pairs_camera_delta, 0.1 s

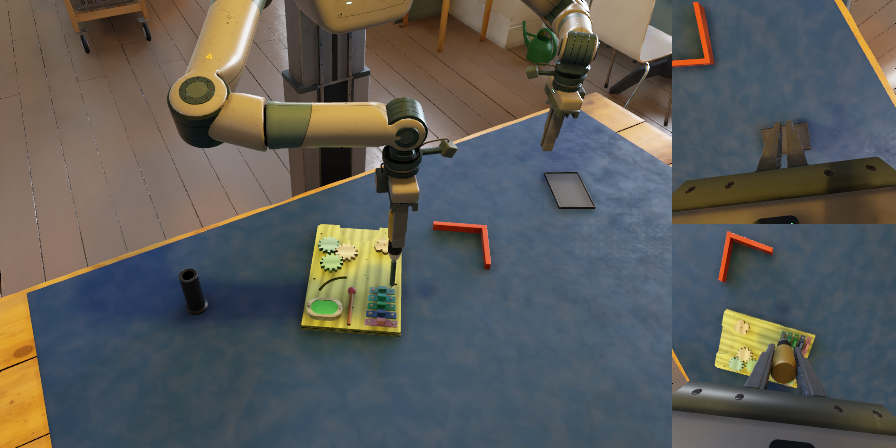R 122 19 1096, 3 72 70, 5 69 -72, 34. L 539 -204 1401, 0 72 69, 3 -69 72, 8. Base. Camera 1736, 0 -72 -69

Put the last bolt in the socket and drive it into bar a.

R: position x=-1 y=+3 z=+3 rotation rx=-0.3 ry=-0.3 rz=+0.3 grip=-34 | L: position x=+0 y=+0 z=+0 rotation rx=+0.0 ry=-0.1 rz=+0.0 grip=+1 | base forward=+0 left=+0 turn_left=+0.0
